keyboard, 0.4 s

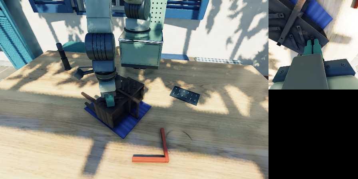R -89 368 343, 0 100 0, 20 0 -98, 8. Camera 502, 1 66 75, 100 -1 0

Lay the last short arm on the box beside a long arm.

> f4 x2
